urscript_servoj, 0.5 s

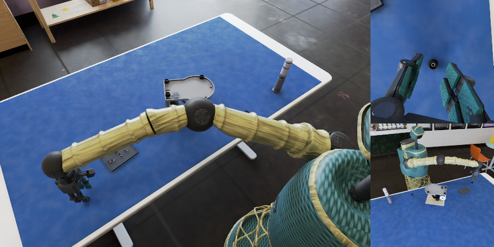R joints 111 -13 49 44 -42 -78 -162, 907 232 67, -1 0 -100, -42 91 0, 42. Torso joints 431. Base. Camera 395 410 981, 23 -57 -79, -92 -38 0
servoj([1.9366, -0.2293, 0.8578, 0.7625, -0.7313, -1.3652, -2.8213])
rq_move(158)
set_torso([0.431])
set_base([0.000, 0.000, 0.0000])

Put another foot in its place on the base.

servoj([1.9088, -0.2380, 0.8406, 0.7663, -0.7380, -1.3247, -2.8105])
set_base([0.000, 0.000, 0.0001])
